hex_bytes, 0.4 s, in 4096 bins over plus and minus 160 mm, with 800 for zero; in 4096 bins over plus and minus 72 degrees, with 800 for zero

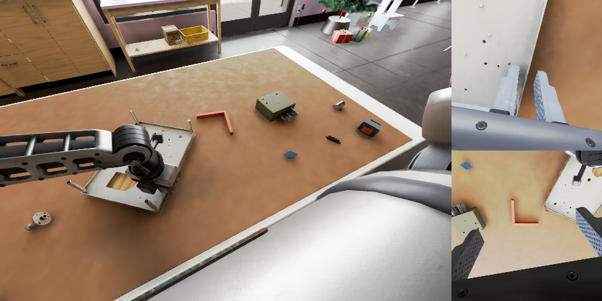R -17 -11 292, 0 100 0, -90 0 -43, 110. L -175 441 180, 0 100 0, 97 0 -23, 20. Base. Head -25 54. Camera 1236, 0 81 59, 100 0 0

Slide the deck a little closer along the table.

8008008008008008000007E781B801800800800FF3800800800800800
